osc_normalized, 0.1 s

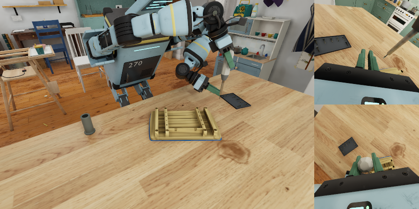R 642 115 278, 32 39 -86, 78 -63 0, 30. L 599 149 111, 79 48 -38, 56 -82 13, 10. Base. Camera 1019 -490 506, -70 46 -55, 56 83 -1

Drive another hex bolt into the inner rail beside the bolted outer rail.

[0.040, -0.111, -0.026, 0.000, 0.000, 0.000, 1.00, 0.013, 0.046, -0.021, -0.078, 0.063, 0.045, 0.82, 0.000, 0.000, 0.000]
